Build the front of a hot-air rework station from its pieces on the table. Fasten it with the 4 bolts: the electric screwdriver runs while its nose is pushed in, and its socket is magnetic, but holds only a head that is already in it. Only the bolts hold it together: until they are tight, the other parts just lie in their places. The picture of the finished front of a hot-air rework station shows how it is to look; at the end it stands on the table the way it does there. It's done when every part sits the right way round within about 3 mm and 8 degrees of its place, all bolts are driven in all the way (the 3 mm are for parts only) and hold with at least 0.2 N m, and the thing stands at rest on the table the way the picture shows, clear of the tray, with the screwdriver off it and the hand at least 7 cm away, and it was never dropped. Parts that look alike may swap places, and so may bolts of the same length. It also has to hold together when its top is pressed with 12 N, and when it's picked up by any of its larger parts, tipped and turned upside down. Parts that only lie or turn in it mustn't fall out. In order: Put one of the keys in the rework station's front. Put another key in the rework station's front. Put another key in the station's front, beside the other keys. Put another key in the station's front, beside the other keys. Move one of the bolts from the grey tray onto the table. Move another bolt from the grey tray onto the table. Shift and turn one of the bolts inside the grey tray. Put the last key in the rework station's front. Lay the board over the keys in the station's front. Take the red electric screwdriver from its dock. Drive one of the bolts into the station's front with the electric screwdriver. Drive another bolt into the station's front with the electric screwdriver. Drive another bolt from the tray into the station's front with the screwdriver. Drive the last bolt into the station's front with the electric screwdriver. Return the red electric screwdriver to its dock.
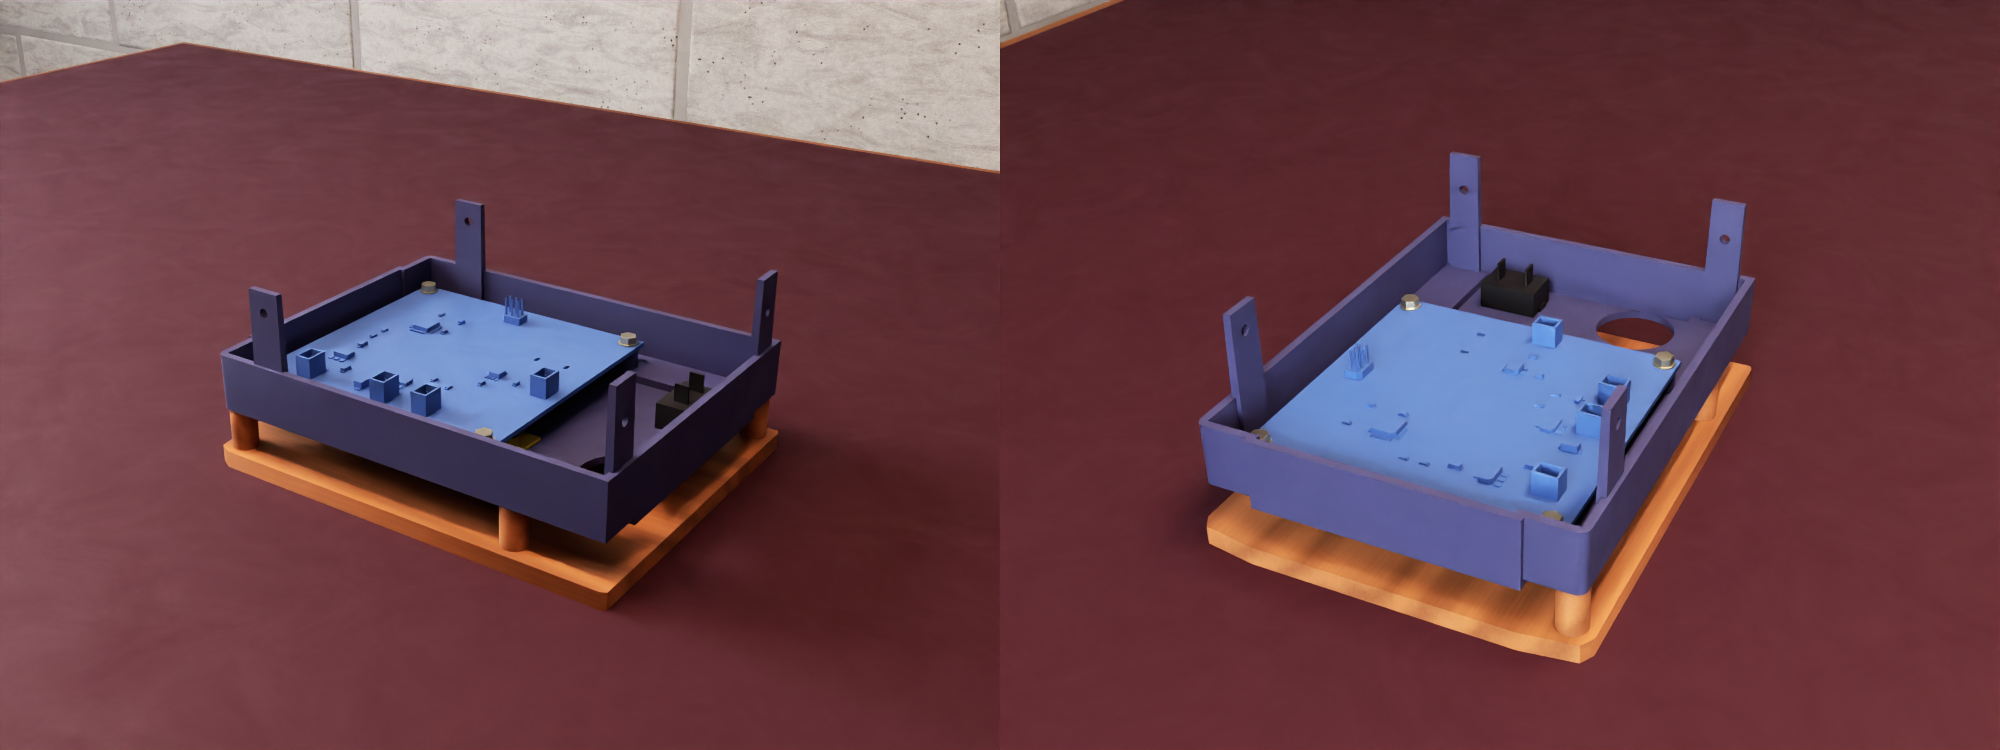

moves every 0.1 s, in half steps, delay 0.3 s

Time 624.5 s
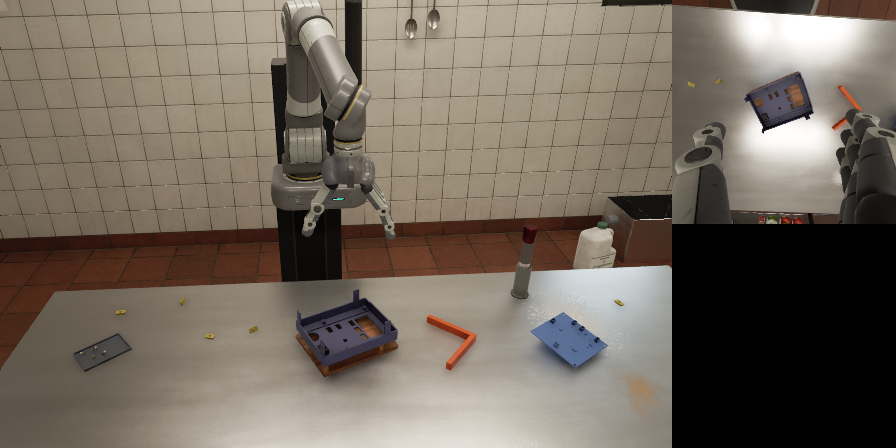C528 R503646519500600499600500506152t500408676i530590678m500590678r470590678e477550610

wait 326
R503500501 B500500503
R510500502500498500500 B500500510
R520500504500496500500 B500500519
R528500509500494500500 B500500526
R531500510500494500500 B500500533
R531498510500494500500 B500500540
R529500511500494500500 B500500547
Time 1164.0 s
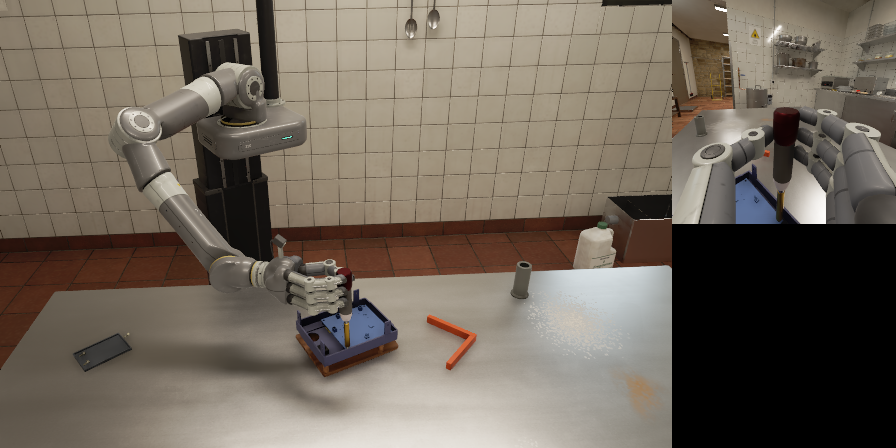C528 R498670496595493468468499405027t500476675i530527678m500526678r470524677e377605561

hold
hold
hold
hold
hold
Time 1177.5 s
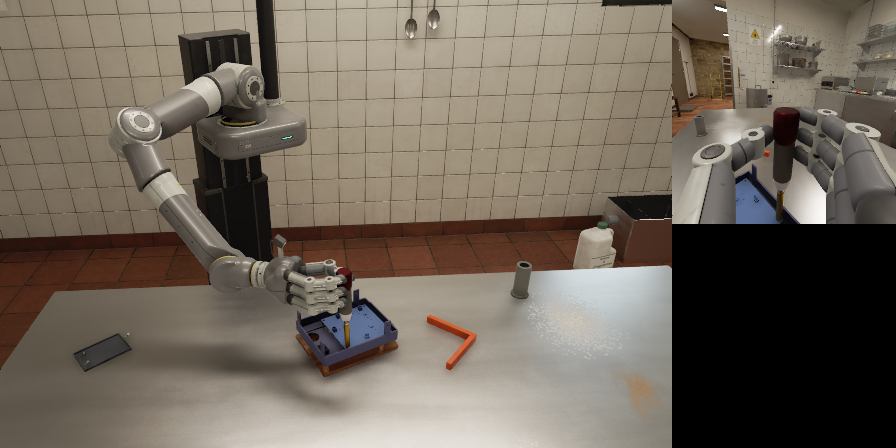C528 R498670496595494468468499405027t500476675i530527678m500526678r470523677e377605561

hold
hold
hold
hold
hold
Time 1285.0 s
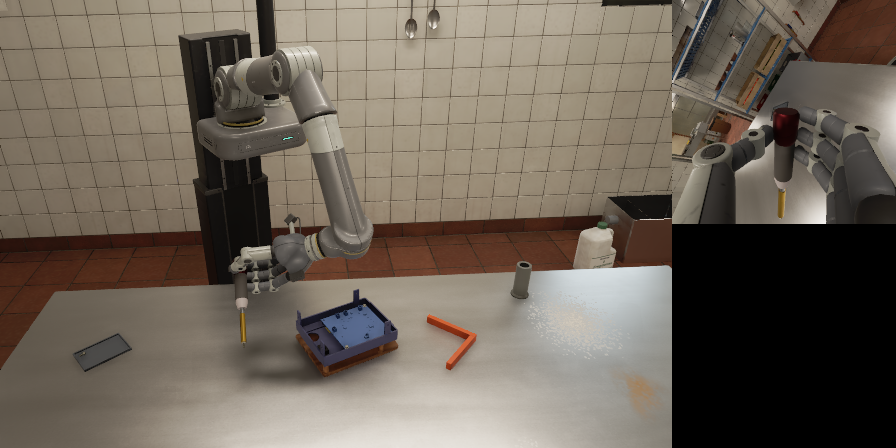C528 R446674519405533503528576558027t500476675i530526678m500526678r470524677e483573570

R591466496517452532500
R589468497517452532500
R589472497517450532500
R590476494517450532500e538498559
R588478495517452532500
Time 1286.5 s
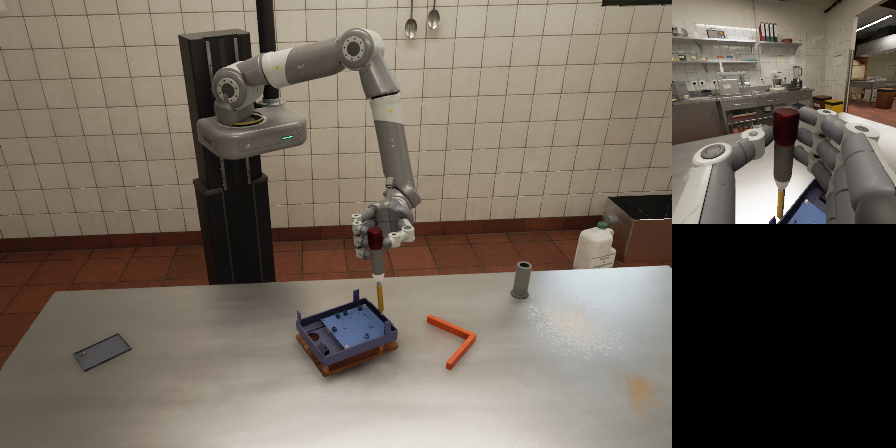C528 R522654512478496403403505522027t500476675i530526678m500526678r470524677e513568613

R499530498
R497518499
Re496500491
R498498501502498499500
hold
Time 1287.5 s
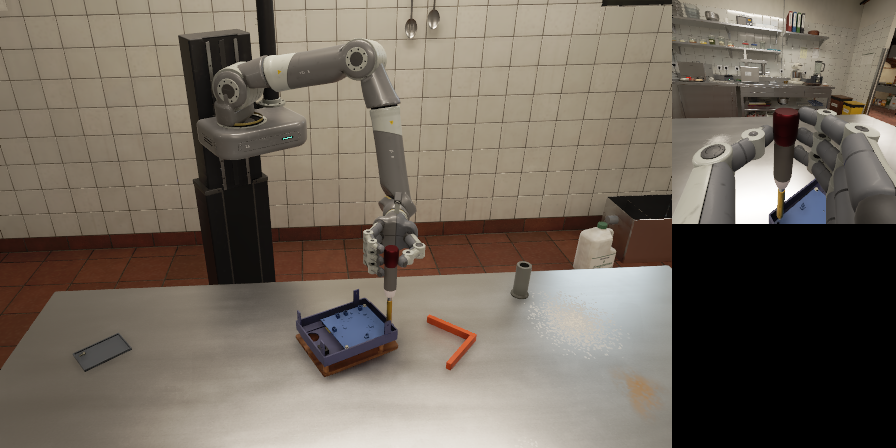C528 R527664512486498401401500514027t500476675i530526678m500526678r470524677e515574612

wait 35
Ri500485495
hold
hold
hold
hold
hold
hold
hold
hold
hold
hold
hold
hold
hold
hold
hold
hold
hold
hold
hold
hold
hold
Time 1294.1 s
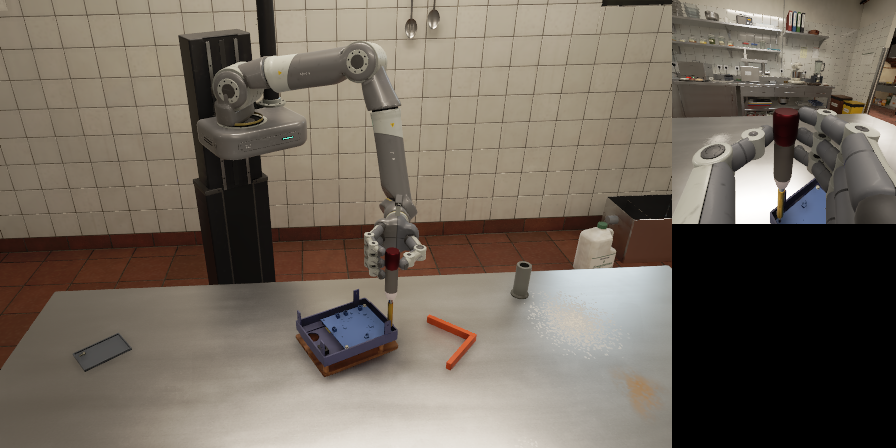C528 R527666512486498401401500514027t500476675i530526678m500526678r470524677e515576612

hold
hold
hold
R500498500
hold
hold
hold
hold
hold
hold
hold
hold
hold
hold
hold
hold
hold
hold
hold
hold
hold
hold
hold
hold
hold
Rr500485495
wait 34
R501500502
R501502502
R501502502
R498502501
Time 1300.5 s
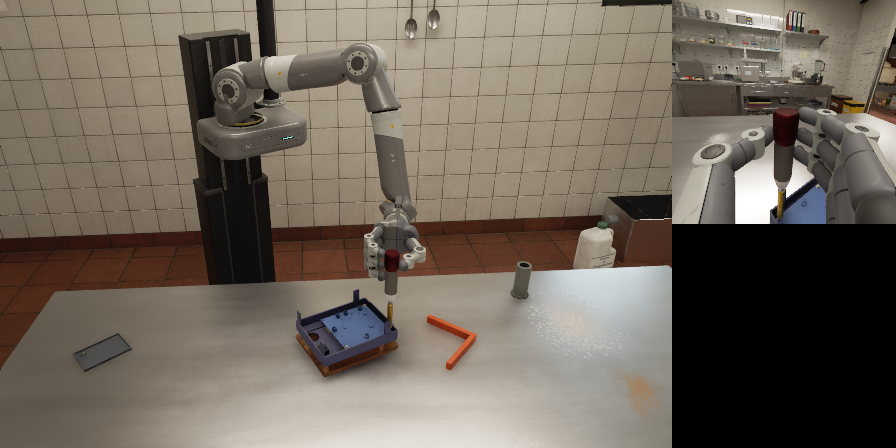C528 R527667512486498401401500514027t500476675i530526678m500526678r470524677e515577612

R498504501
R500504500
hold
hold
hold
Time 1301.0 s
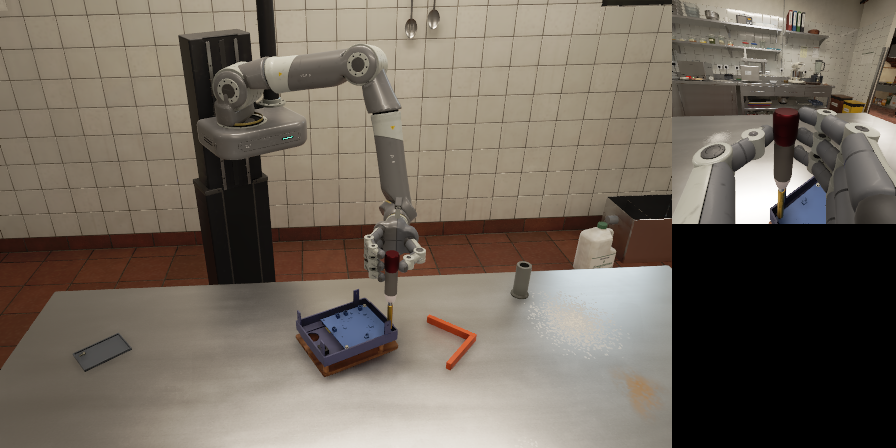C528 R527668512486498401401500514027t500476675i530526678m500526678r470524677e515578612

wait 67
R498502501
R497504499
R499504498
R500504500
R501506502
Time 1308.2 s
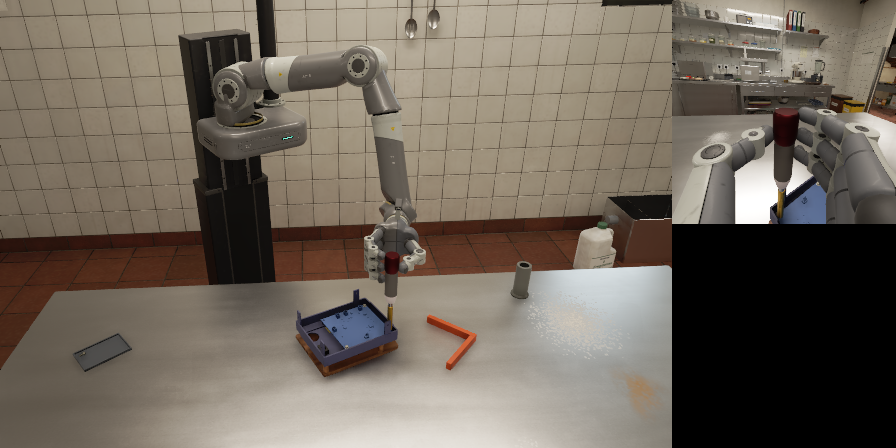C528 R527669512486498401401500514027t500476675i530526678m500526678r470524677e516579612

R501508502
R499508503
R499508503
R501508502
hold
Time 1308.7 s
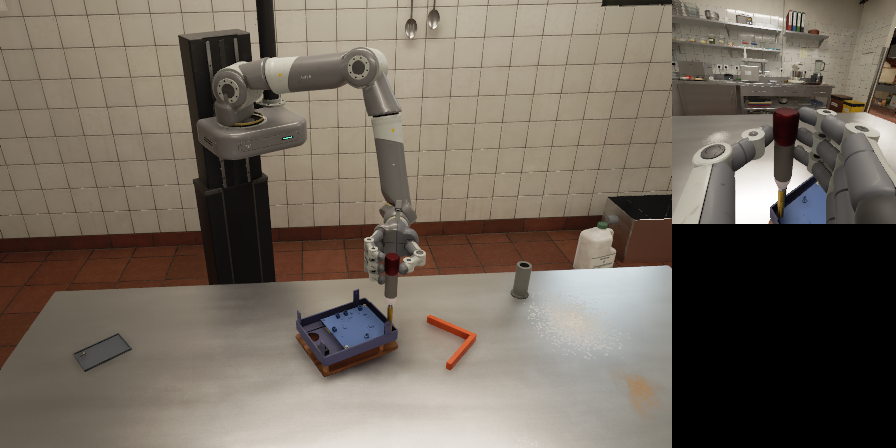C528 R527669512486498401401500514027t500476675i530526678m500526678r470524677e516580612

hold
hold
hold
hold
R501506502
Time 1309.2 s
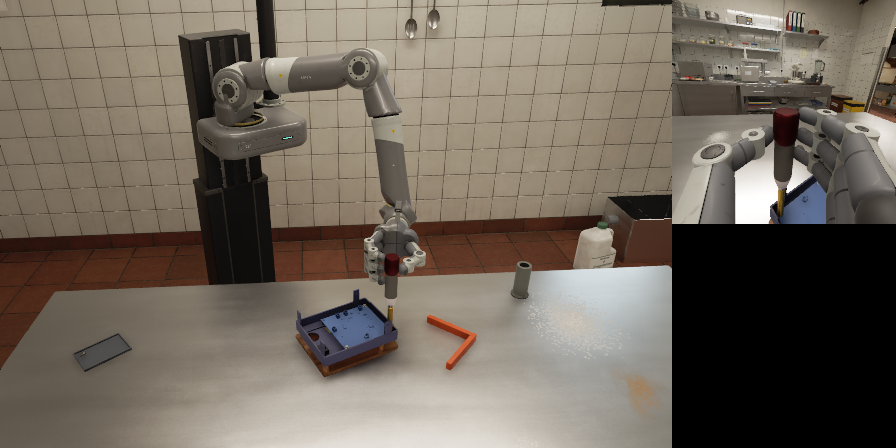C528 R527670512486498401401500514027t500476675i530526678m500526678r470524677e516580612

R501508502
hold
hold
R500506500
hold
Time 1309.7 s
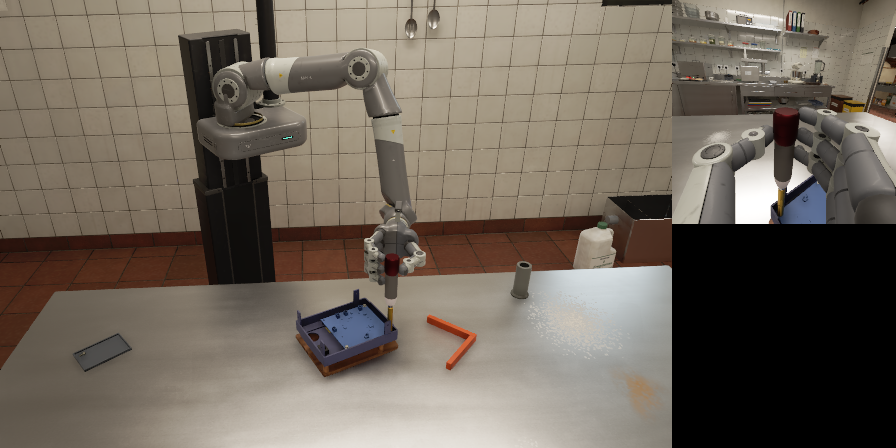C528 R527670512486498401401500514027t500476674i530526678m500526678r470524677e516580612

hold
hold
R501508502
hold
hold
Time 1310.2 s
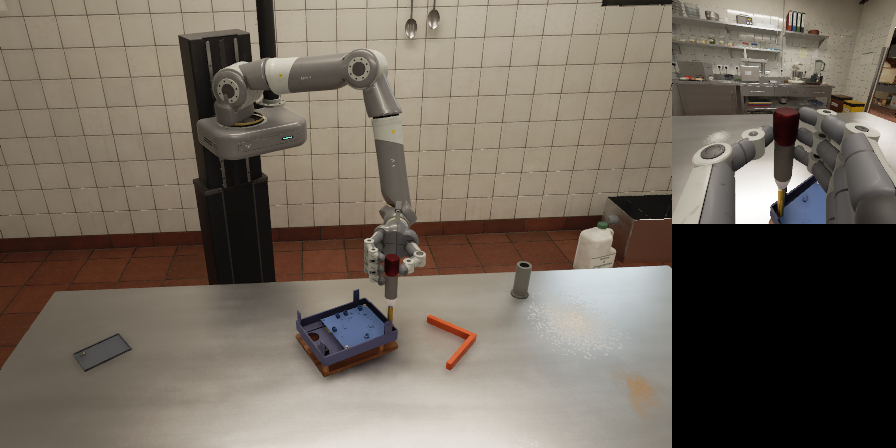C528 R527670512486498401401500514027t500476674i530526678m500526678r470524677e516580612

hold
hold
R498508501
hold
hold
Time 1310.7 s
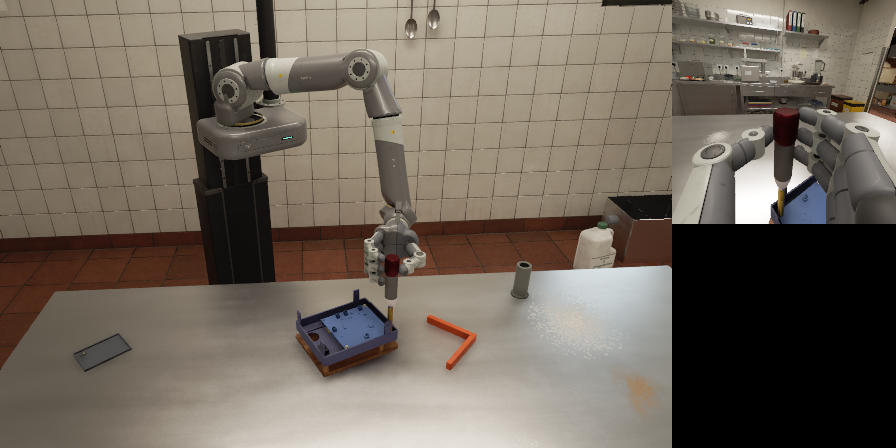C528 R527670512486498401401500514027t500476674i530526678m500526678r470524677e516581612

hold
hold
hold
R501508502
hold
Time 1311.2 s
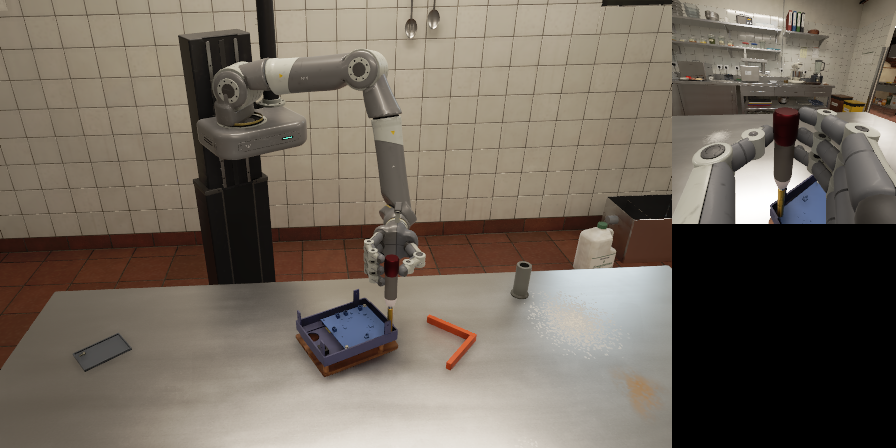C528 R527671512486498401401500514027t500476675i530526678m500526678r470524677e516581612

hold
R499508503
hold
hold
R501508502
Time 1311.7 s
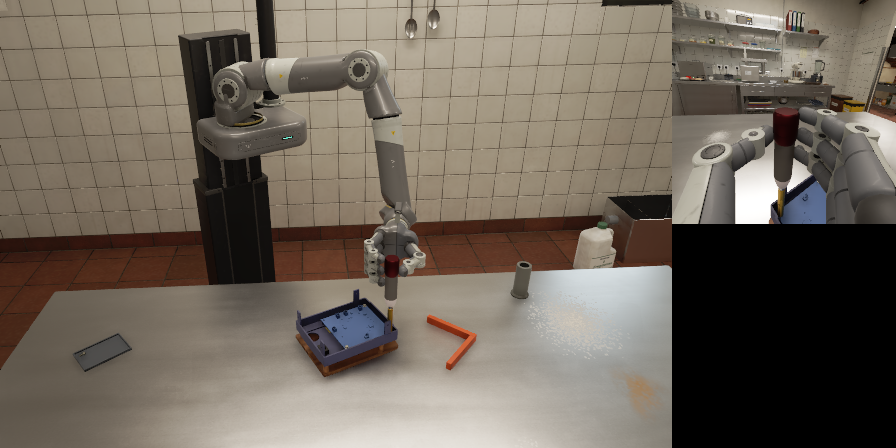C528 R527671512486498401401500514027t500476675i530526678m500526678r470524677e516581612

Ri500483494m500482494r500483494
hold
R500508500
hold
hold
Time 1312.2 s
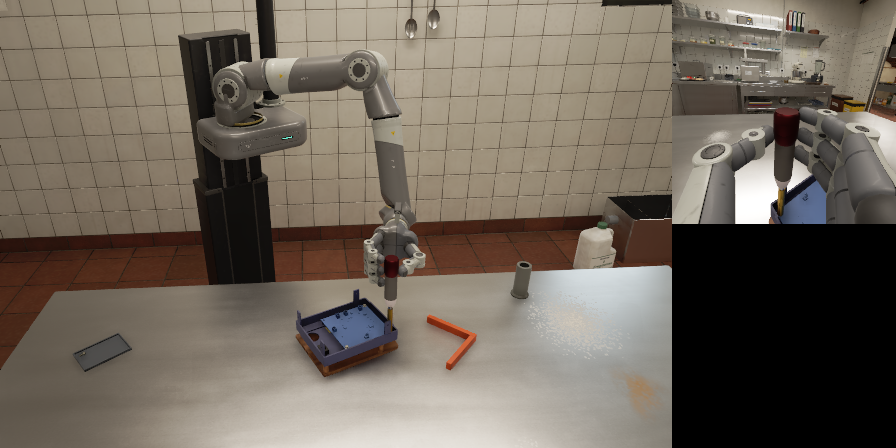C528 R527671512486498401401500514027t500476674i530527678m500527678r470524678e516581612

R501510502
hold
Rt500526489
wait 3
R498510501
hold
hold
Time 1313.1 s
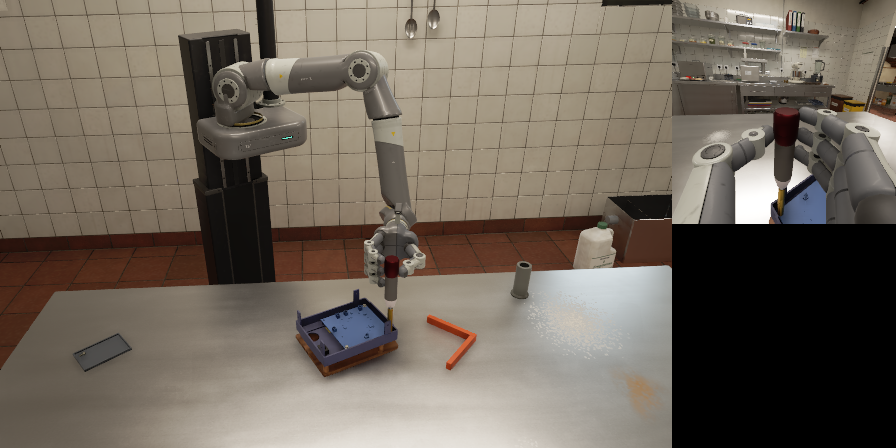C528 R527671512486498401401500514027t500476674i530527678m500527678r470524677e516582612

R501510502i500484495
hold
hold
hold
hold
hold
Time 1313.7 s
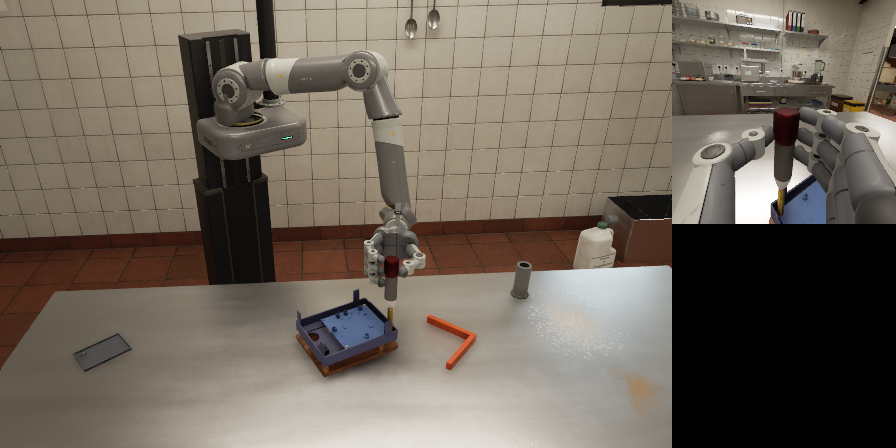C528 R527671512486498401401500514027t500476674i530527678m500527678r470524677e516582612

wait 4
R499506503
R498502501
R500500500
R500500500
R500500500
hold
hold
R498504501
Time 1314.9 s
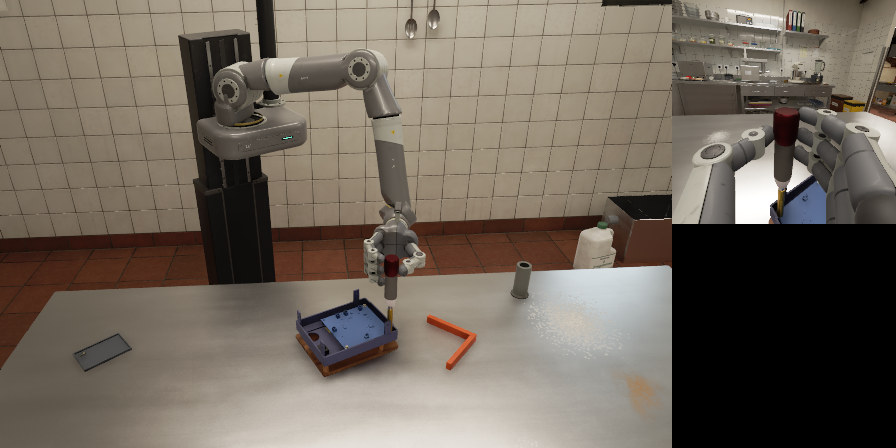C528 R527670512486498401401500514027t500476674i530527678m500527678r470524677e516580612

hold
hold
hold
hold
hold
hold
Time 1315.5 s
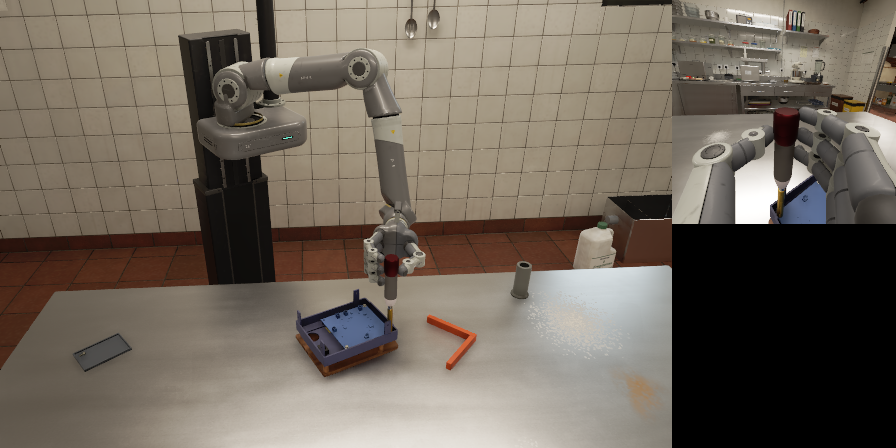C528 R527670512486498401401500514027t500476674i530527678m500527678r470524677e516580612

hold
hold
hold
hold
hold
hold
hold
hold
hold
hold
hold
hold
hold
hold
hold
hold
hold
hold
hold
hold
hold
hold
hold
hold
hold
hold
hold
hold
hold
hold
hold
hold
hold
hold
Rt500526489
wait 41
R497504503499500498500
R485504511493500490500
R474506521488500483500
R468508526484500479500e509530509
R466512527480502476500
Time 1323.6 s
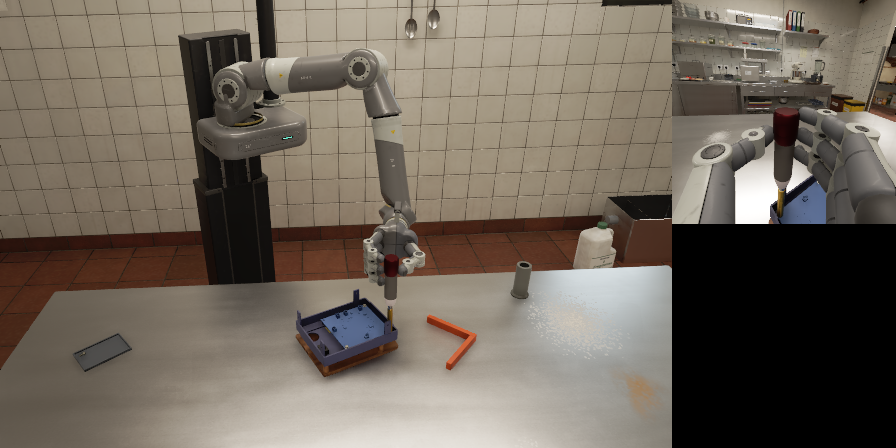C528 R526670513486497401401502514027t500476675i530527678m500527678r470524677e516581612

R462516528480502476500
R461520531480500476500
R464524532479500474500
R467522528483502477500
R474508521489500485500e501522502
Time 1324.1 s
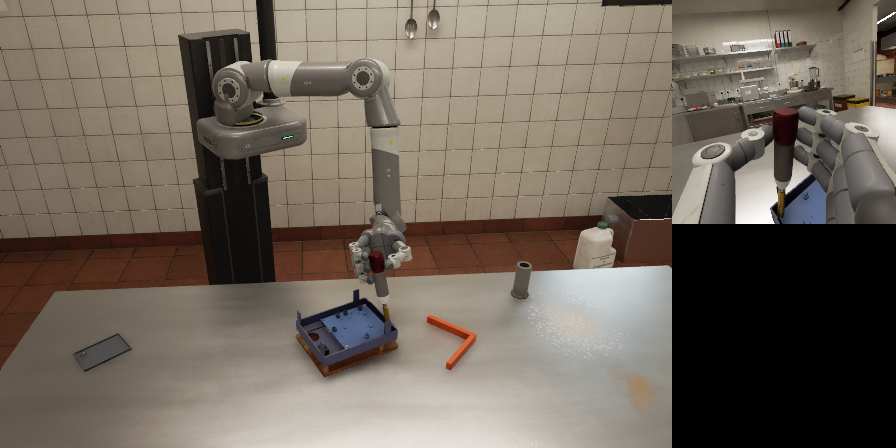C528 R518672519484484403404525512027t500475675i530526678m500526678r470524677e519591616

R483492516494500492500
R486480513
R488474512
R490474511
R491478509
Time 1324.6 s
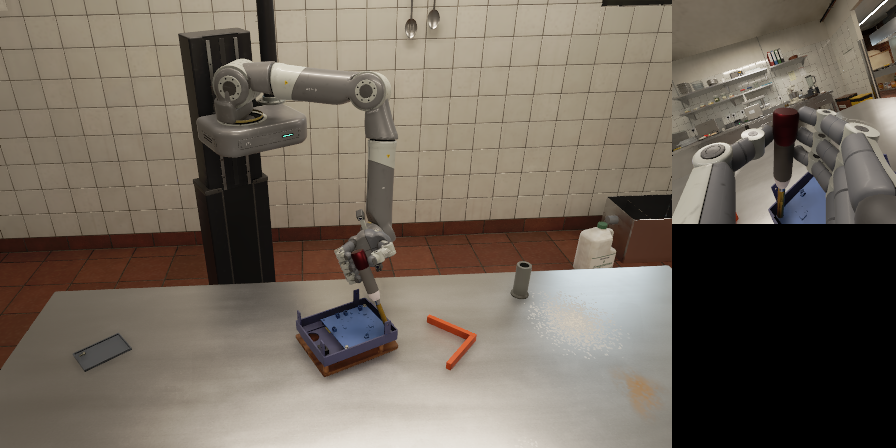C528 R511674526481476405409541508027t500475675i530526678m500526678r470524677e519594618

R495486504
hold
hold
R500500500497500499500
hold
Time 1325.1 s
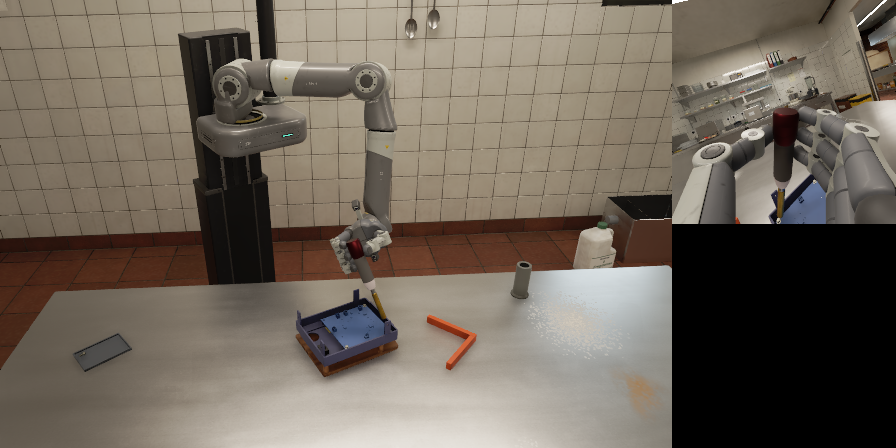C528 R509669528481476405409540508027t500475675i530526678m500526678r470524677e520590619

hold
hold
R497498499
Ri500485495
hold
hold
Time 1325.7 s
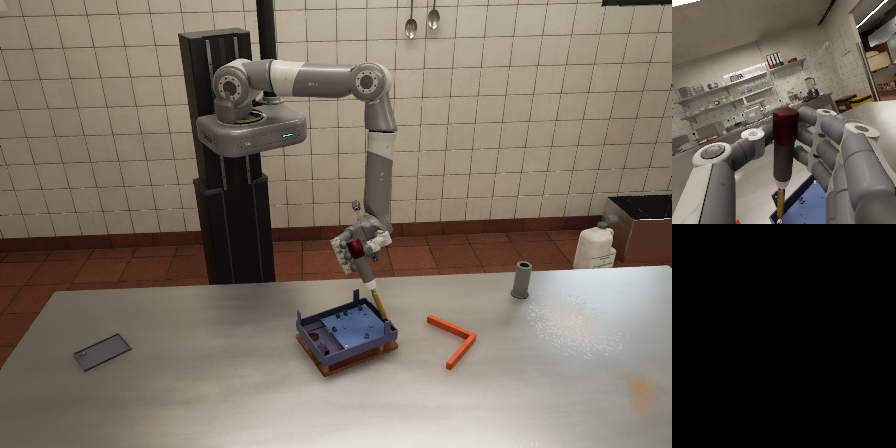C528 R509669528480475405409541508027t500475675i530526678m500526678r470524677e520591619

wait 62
Rt500527488
hold
R498496501
R491488504499504498500
R479480507498508492500
R460488505493520481500
R445504499491532471500
R437514496488538464500
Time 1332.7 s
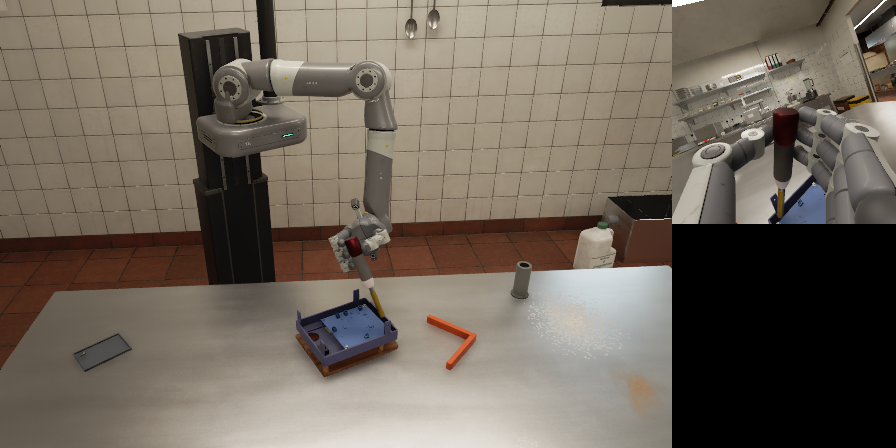C528 R506667529477475406410543510027t500475675i530526678m500526678r470524677e520588619

R430516497486542460500e477506436
R427518498488544459500
R429516495488544459500
R429514495487546458500
R427516494487546458500
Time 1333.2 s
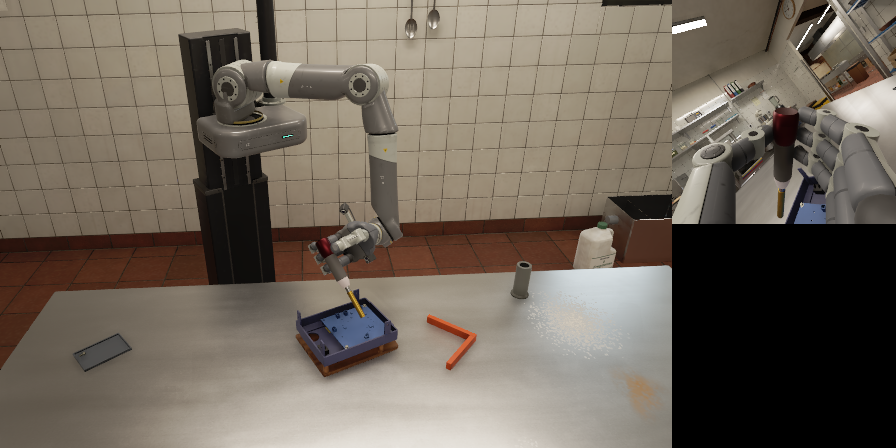C528 R488670529438480424438571532027t500476675i530526678m500526678r470524677e514589605

R426514492488544459500e443470414
R424512493488544459500
R424510493488544459500
R424512493488544459500
R424510493485544458500e401448424
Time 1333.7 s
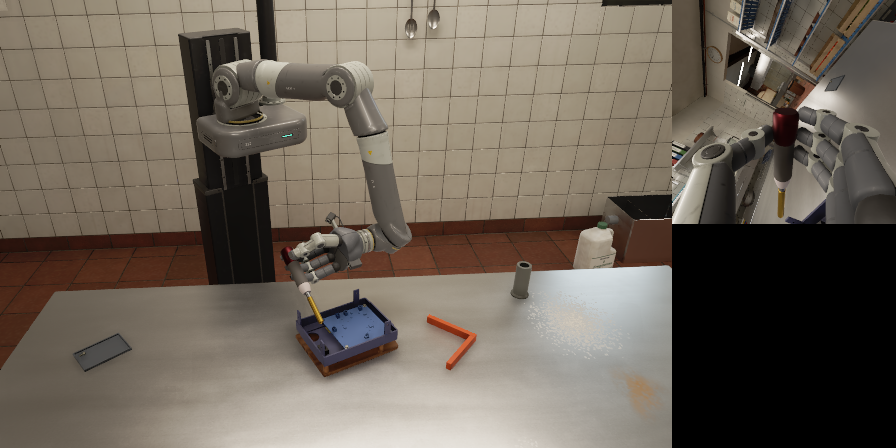C528 R467675528409504459487591538027t500476675i530526678m500526678r470524677e500582583

R423512491485544458500
R423514491488542459500
R423512491488542459500
R422512494487544458500i500486495e365448454
R421512495487544458500
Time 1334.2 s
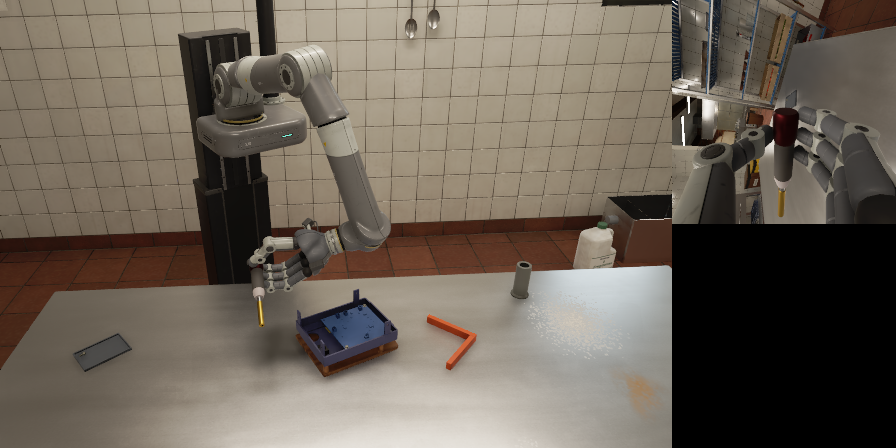C528 R446680527407537496536591522027t500476675i530526678m500526678r470524677e473568564

R418512498487544458500
R419512500488544459500
R420512497488542459500
R421510495488542459500
R420510497486542460500e372470524
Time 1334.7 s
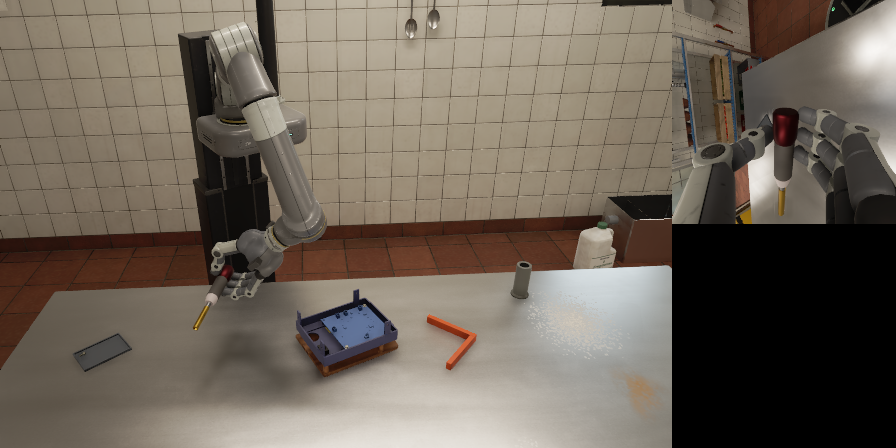C528 R424684527434571524570570488027t500476675i530526677m500526678r470524677e435555556

R419512500486542460500i500486496e395470531
R417514501487544458500e409474533
R419514500487544458500e412484534
R417516501486542460500e409496533
R416518504486542460500e406510534
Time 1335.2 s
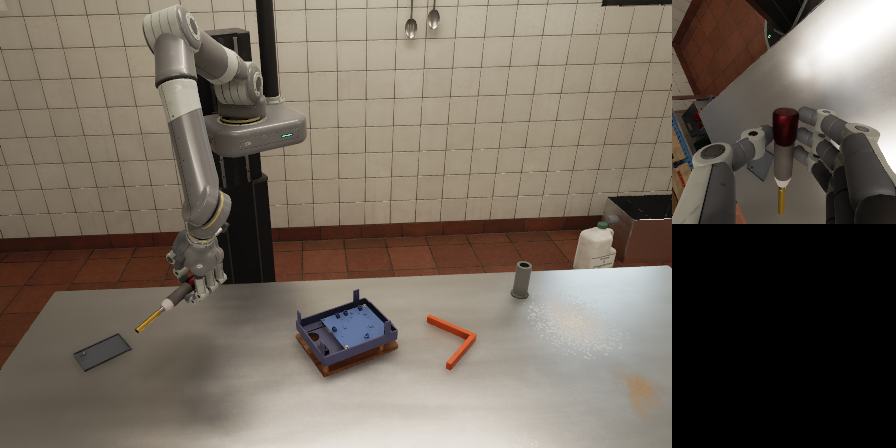C528 R402688526478592533578537450027t500476675i530526677m500526678r470524677e403547563

R422520503486538465500
R432520500488532468500
R456526500492522477500
R478536501495512489500
R498536501r500484494
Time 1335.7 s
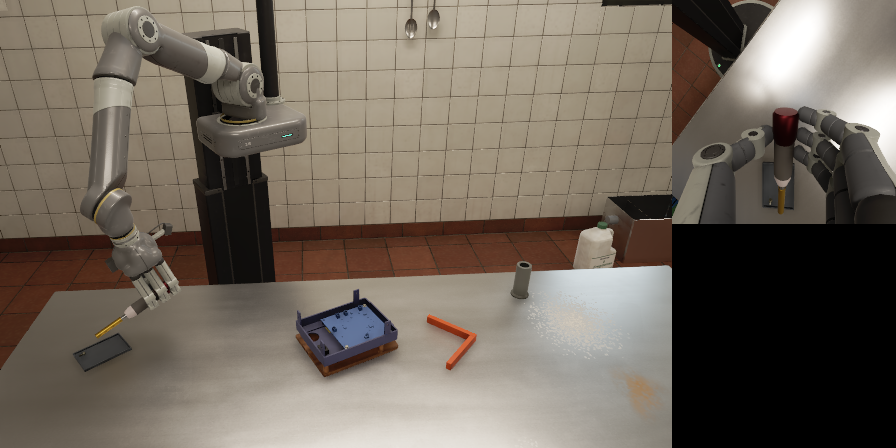C528 R382694526522595522560505420027t500476675i530526677m500526678r470524677e377552573

R501528502
R501514502
hold
hold
hold
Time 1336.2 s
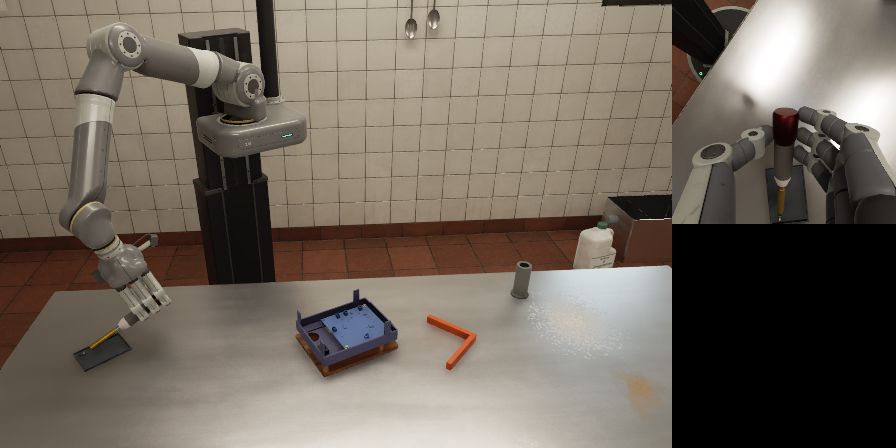C528 R379702527528594519556500417027t500476675i530526677m500526678r470524677e371559573

hold
hold
hold
hold
hold
hold
hold
hold
hold
hold
Ri500487496
hold
hold
hold
hold
hold
hold
hold
hold
hold
hold
hold
hold
Rr500483494
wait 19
Ri500487497
hold
hold
Ri500487496r500483493
hold
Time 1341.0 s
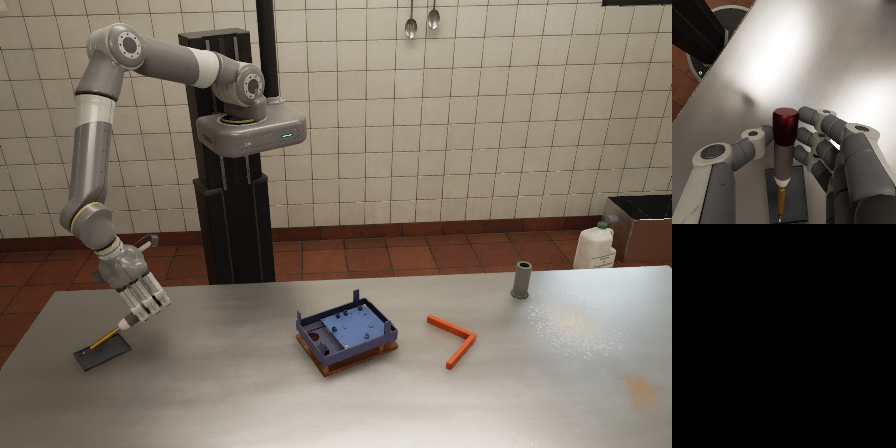C528 R379702527528594519556500417027t500476675i530526678m500526678r470524677e371559573

hold
hold
hold
hold
hold
hold
hold
hold
hold
hold
hold
Rt500528488
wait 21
R499500503500498500500
R497502503500496500500r500484494
R495504504
R496504506498496501500
R498502505
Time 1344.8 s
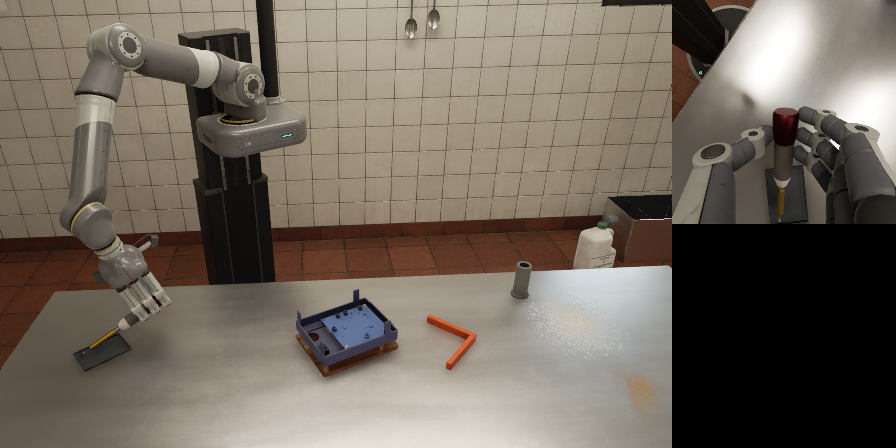C528 R379702527528594519557500418027t500476675i530526678m500526678r470524677e371559573

R497500503501496502500
R496502500
R497502497
R497500497498500501500
R497500497
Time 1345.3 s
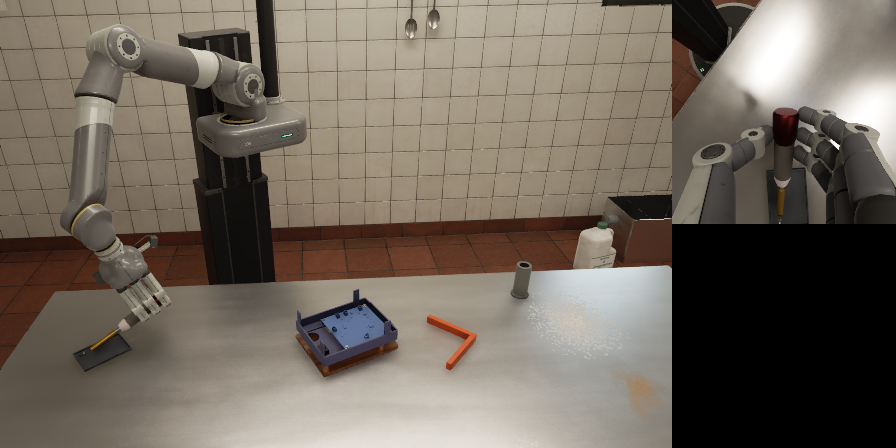C528 R378703528527594521560500420027t500476675i530526678m500526678r470524677e371560573

R494498496
R494498496
hold
hold
hold
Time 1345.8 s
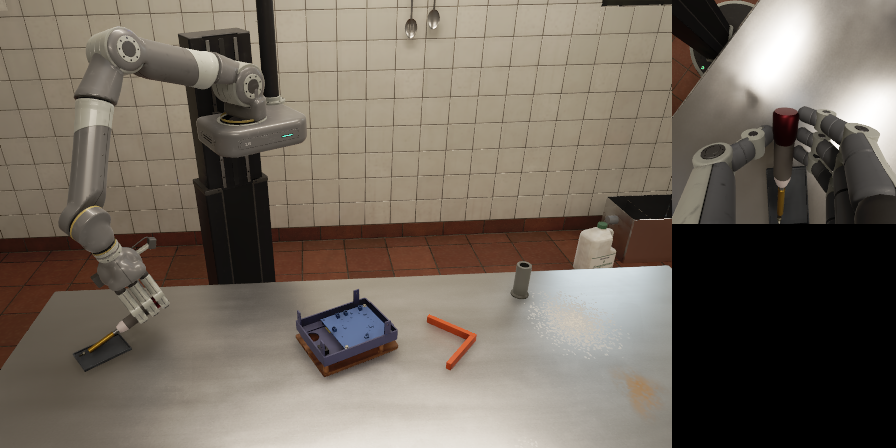C528 R377704527527594520560500420027t500476675i530526678m500526678r470524677e370561573

hold
Rm500484495
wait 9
R497498499
R495498498
R494498496
R493498494
R493498494
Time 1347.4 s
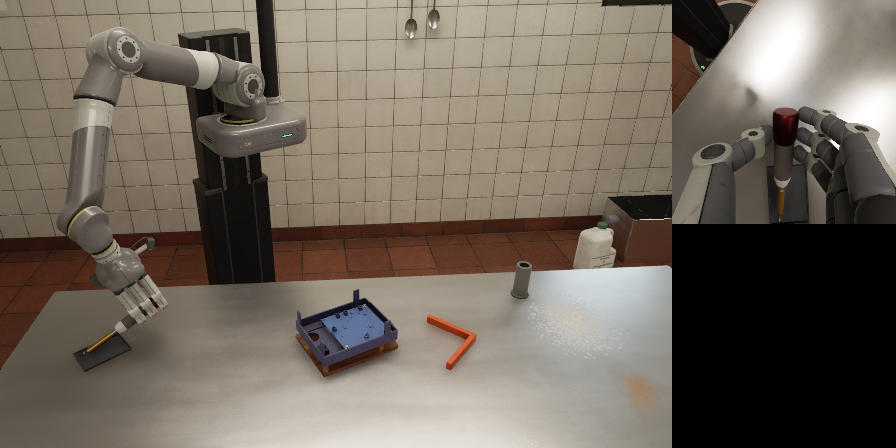C528 R376704527527594520560500420027t500476675i530526678m500526678r470524677e370561573

R494498496
R494498496
R494498496
R494498496
R494498496
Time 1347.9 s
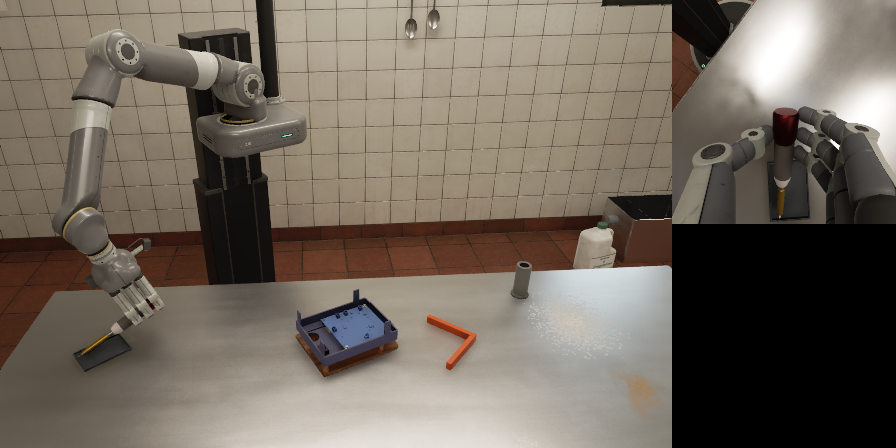C528 R374704525527594520560500420027t500476675i530526678m500526678r470524677e370562573

R497498497
hold
hold
R497498499
hold
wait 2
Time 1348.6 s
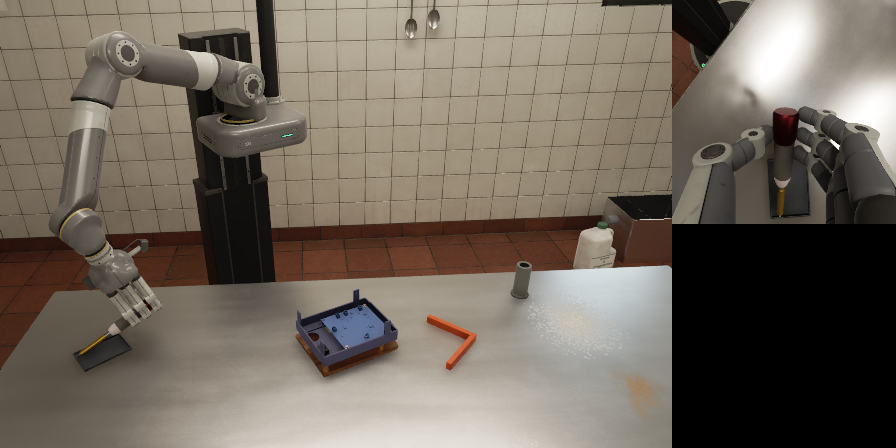C528 R373704525527594520560500420027t500476675i530526678m500526678r470524677e369563573

hold
hold
hold
hold
hold
hold
hold
Rt500528487
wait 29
R500494500
R503488503
R506476504
R508466503499500498500
R522458501501504493500
R542458500505508487500
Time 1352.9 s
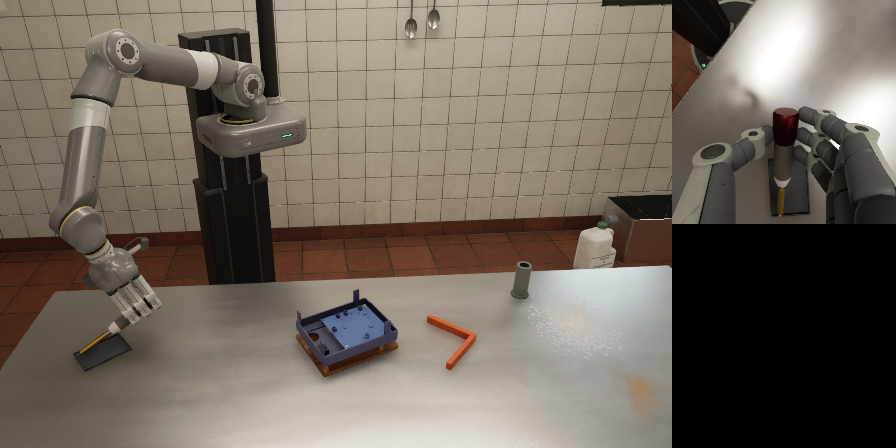C528 R374701525527594520560500420027t500476675i530526678m500526678r470524677e370560573

R562458496507510481500
R578458493506512475500
R586458496507512472500
R587458497507514472500
R587458497507514472500
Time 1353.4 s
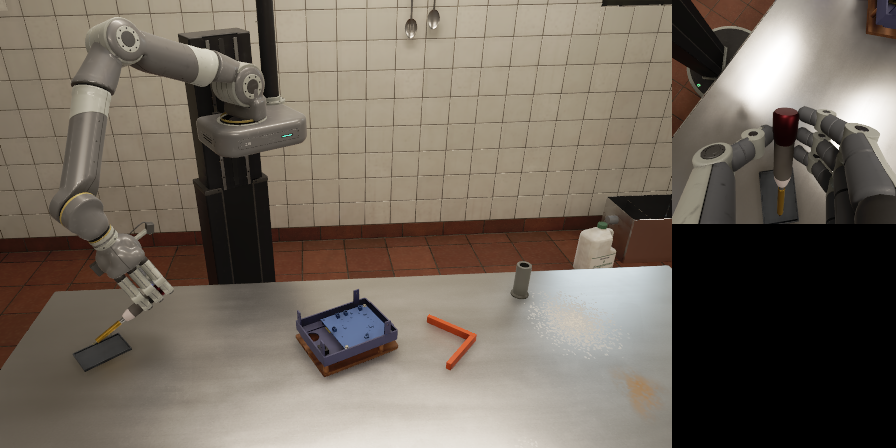C528 R388690524542588521553495415027t500476675i530526678m500526678r470524677e370556576

R584460496509514472500
R586462496509514472500
R586462496507514472500
R586462496507514472500
R585462498507514472500
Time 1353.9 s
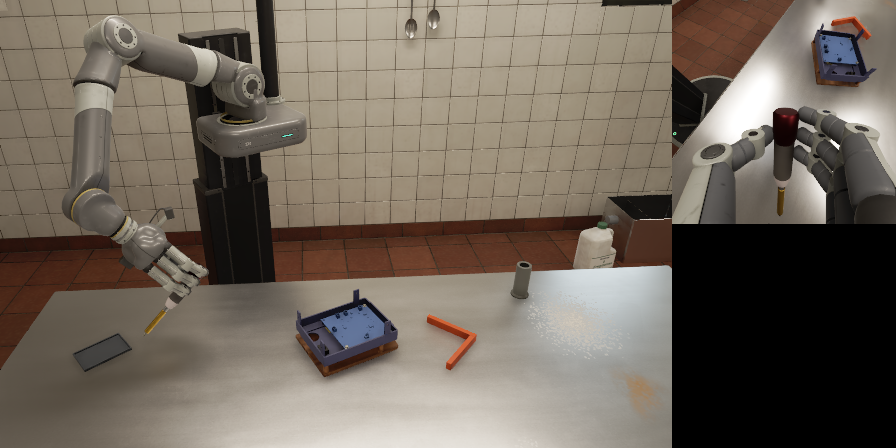C528 R412678523566573520539490409027t500476675i530526678m500526678r470524677e368556577

R585462498507516472500
R585460498507516472500
R585460498506514471500
R586460496506514471500
R586462496509514472500
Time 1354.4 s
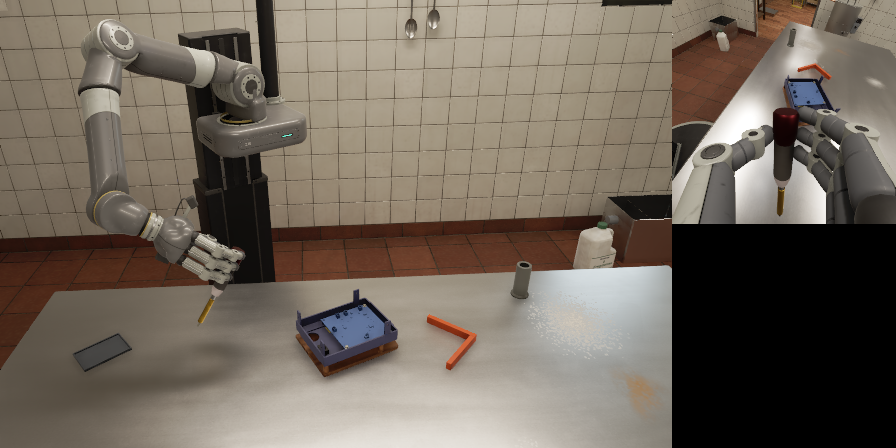C528 R437667522584552514523488404027t500476675i530526678m500526678r470524677e365559578

R585462498509514472500
R588460499507516472500
R587464497507516472500
R587474497507514472500
R585486498507514472500
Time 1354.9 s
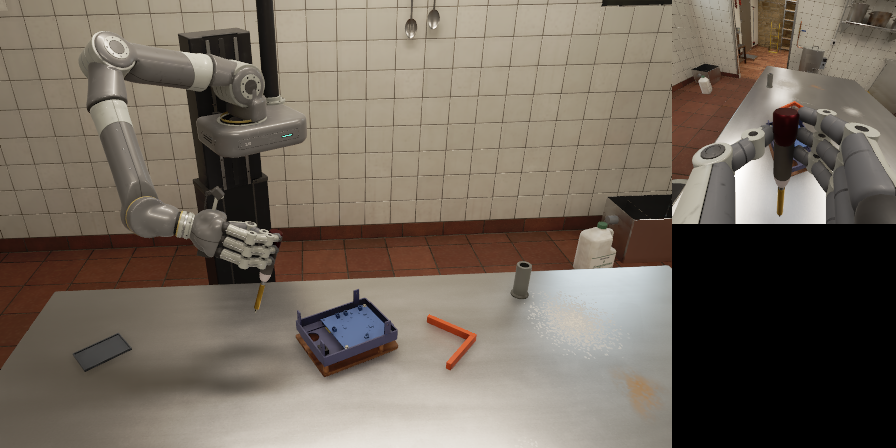C528 R461656521596526505508492401027t500476675i530526678m500526678r470524677e362566577

R575506501506514475500
R560526501504512480500
R536540501503508488500
R515544500
R503538501
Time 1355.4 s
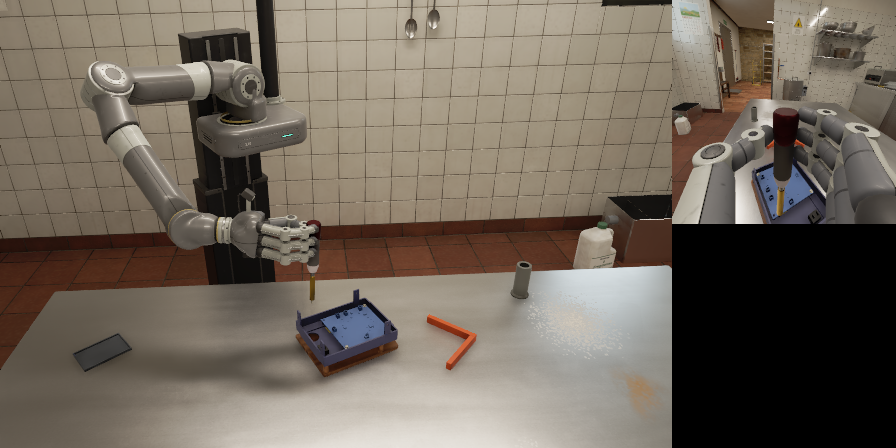C528 R483654520600503495495497400027t500476675i530526678m500526678r470524677e361586573

R501528502
R500516500
hold
hold
hold
